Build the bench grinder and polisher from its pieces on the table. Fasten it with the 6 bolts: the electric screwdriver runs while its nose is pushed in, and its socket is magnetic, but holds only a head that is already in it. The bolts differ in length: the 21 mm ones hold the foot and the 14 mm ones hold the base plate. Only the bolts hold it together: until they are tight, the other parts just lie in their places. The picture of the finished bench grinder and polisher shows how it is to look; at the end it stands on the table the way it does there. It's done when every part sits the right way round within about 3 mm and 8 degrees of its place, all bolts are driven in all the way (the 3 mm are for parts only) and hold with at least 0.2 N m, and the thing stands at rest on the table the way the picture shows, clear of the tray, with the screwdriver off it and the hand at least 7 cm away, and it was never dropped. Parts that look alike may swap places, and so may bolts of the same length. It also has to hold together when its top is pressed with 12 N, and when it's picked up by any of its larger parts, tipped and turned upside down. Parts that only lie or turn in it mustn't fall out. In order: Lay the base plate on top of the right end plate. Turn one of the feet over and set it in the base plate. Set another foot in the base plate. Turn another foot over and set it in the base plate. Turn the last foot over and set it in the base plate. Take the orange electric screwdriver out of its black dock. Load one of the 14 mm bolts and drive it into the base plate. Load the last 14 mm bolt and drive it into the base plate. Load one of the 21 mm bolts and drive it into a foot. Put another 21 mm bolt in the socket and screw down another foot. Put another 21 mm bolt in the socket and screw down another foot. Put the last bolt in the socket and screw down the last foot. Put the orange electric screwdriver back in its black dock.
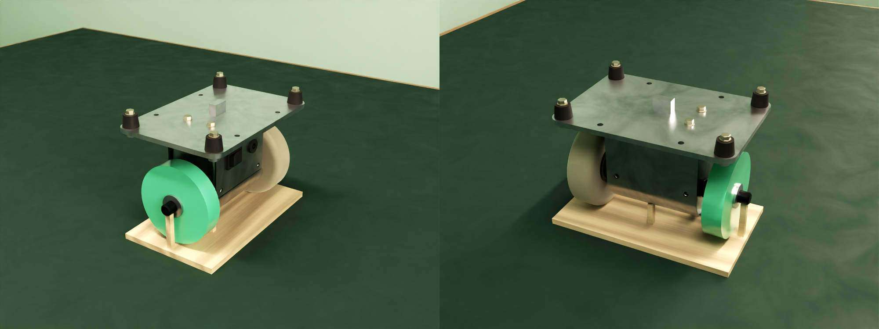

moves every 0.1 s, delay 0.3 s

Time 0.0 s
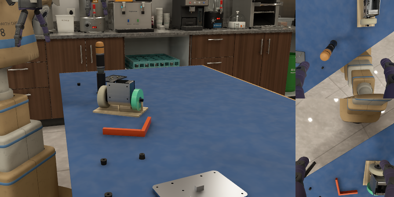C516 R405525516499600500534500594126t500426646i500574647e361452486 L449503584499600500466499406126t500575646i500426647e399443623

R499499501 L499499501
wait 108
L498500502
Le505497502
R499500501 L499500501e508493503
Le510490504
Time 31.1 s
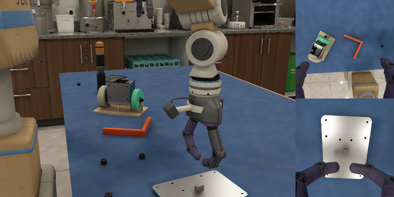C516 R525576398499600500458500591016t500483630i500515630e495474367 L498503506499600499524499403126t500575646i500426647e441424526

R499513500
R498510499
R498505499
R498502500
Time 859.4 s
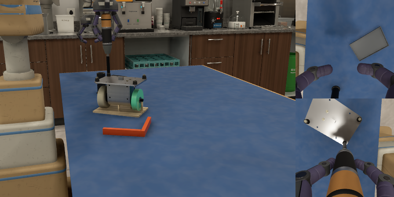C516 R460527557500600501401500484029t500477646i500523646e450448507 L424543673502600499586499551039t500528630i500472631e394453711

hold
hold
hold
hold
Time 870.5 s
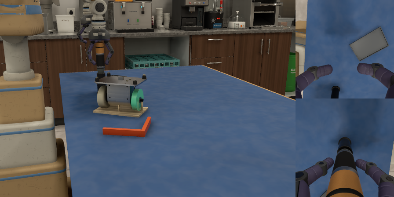C516 R445558606500600501401500484039t500472646i500527646e447457559 L424543674502600498586499551039t500528630i500472631e394453711

Rt500488500
hold
hold
hold
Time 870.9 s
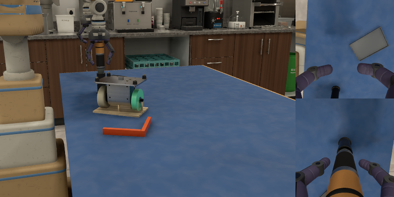C516 R445558606500600501401500484058t500462646i500536646e447457559 L424543674502600499586499551039t500528630i500472631e394453711

hold
R499496498
R499490499
R500478500
R500468500
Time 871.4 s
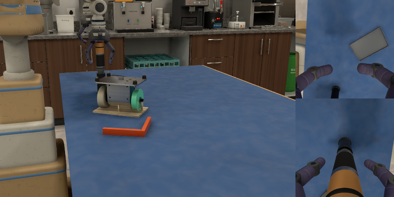C516 R445558606500600501401500484072t500456646i500544646e447457559 L424543674502600499586499551039t500528630i500472631e394453711

R499461498
R498458498
R497456498
R497459498
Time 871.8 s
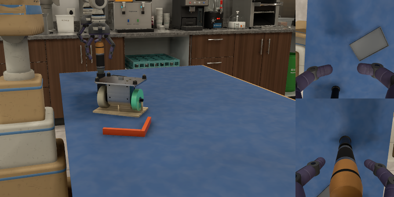C516 R446550606500600501401500484072t500456646i500544646e447452558 L424543674502600498586499551039t500528630i500472631e394453711

R498464498
R500471498
R501482498
R500491498
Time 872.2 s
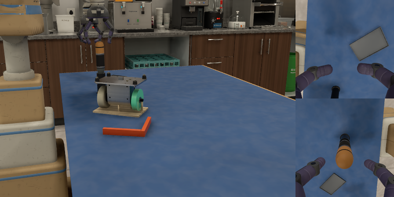C516 R445534606500600501401501484072t500456646i500544646e445441554 L424543674502600498586499551039t500528630i500472631e394453711

hold
hold
hold
hold
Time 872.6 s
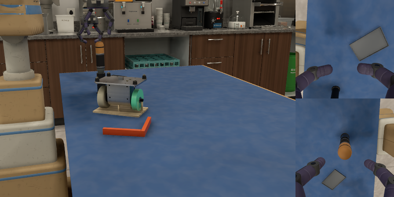C516 R445524605500600501401500484072t500456646i500544646e443436553 L424543674502600499586499551039t500528630i500472631e394453711

hold
hold
hold
hold
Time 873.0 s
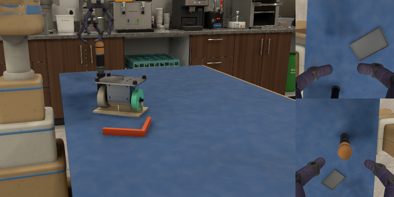C516 R445524605500600501401500484072t500456646i500544646e443436553 L424543674502600499586499551039t500528630i500472631e394453711

hold
hold
hold
hold
